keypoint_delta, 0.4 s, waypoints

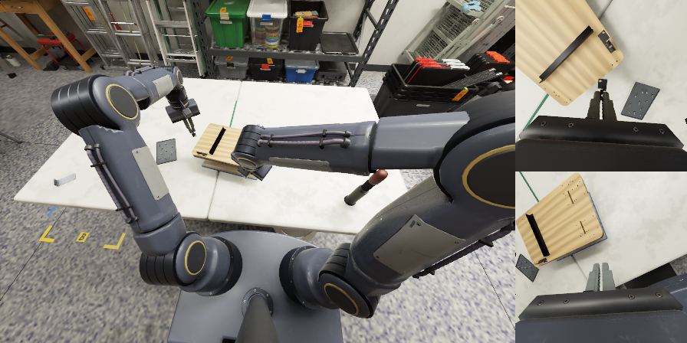R -24 487 307, -7 94 33, 81 25 -54, 4. L -285 535 545, 1 100 0, -87 0 -49, 4. Base. Camera 694, 0 85 52, 100 0 0

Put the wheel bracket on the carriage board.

R500500500496499502504501498 L546507547509501496490501504
